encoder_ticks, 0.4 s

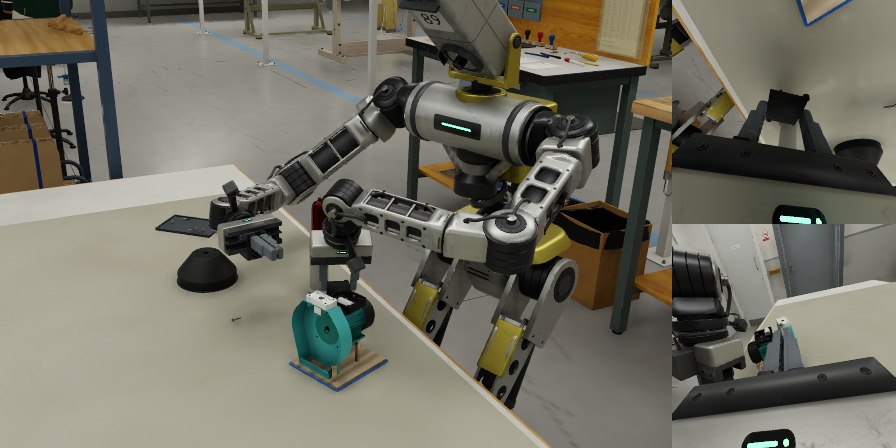R joints 42 31 -39 78 131 -55 99, 539 -48 172, 18 98 0, 98 -18 0, 3. L joints 70 17 -77 89 88 -85 122, 399 -32 71, -21 -28 -94, 79 -61 1, 46. Torso joints 342. Base. Camera 1278 920 724, -62 -68 -38, -74 67 1
2522,2396,1602,2931,3538,1424,3174,3,2848,2236,1168,3066,3050,1079,3440,46,342,0,0,2048

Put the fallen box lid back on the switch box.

2521,2395,1601,2929,3538,1423,3173,5,2934,2287,1217,3085,3103,1015,3556,42,343,0,0,2048
